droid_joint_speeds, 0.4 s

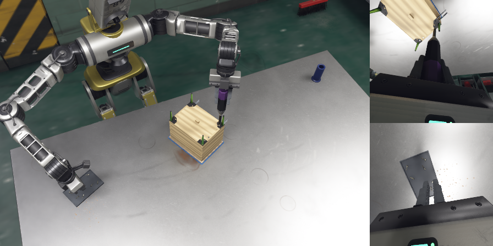R joints 72 68 -81 86 -84 79 -85, 445 -382 843, -2 20 -98, 98 18 1, 11. L joints 95 43 -65 84 89 -100 3, 533 220 1093, 24 -19 -95, 62 78 1, 34. Torso joints 377. Base. Camera 1176 -326 2148, -49 29 -82, 52 85 -1

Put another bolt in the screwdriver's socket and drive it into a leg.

[0.08, 0.02, -0.28, 0.01, -0.41, -0.13, 0.04, 0.90, 0.05, 0.01, -0.06, -0.01, 0.04, 0.02, 0.00, 0.79, -0.005, 0.000, 0.000, 0.000]
